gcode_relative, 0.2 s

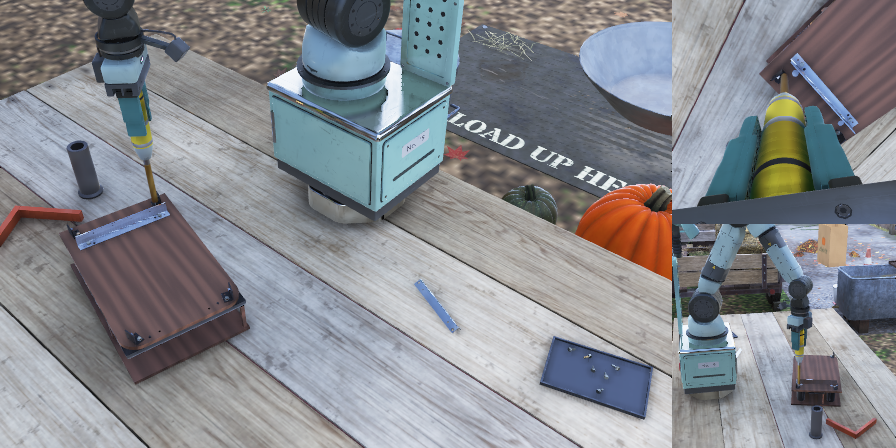R 330 -177 251, 0 1 -100, 73 69 1, 34. Camera 835 708 871, -56 -51 -66, -67 75 -1

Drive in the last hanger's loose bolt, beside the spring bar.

G91 G1 X0.0 Y0.0 Z-1.7 A0.0 B0.0 C0.0 S0.0
